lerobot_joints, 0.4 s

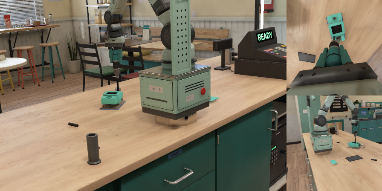R joints -8 26 -11 117 7 37 52, 422 -37 234, 1 0 -100, 87 50 0, 36. Camera -1038 1251 552, 68 -69 -26, -72 -69 -5
{"j1.pos": -7.9, "j2.pos": 26.4, "j3.pos": -10.7, "j4.pos": 116.7, "j5.pos": 7.5, "j6.pos": 37.0, "j7.pos": 52.3, "grip.pos": 38}

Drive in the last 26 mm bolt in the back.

{"j1.pos": -7.6, "j2.pos": 25.9, "j3.pos": -10.5, "j4.pos": 116.4, "j5.pos": 7.6, "j6.pos": 37.9, "j7.pos": 52.1, "grip.pos": 0}
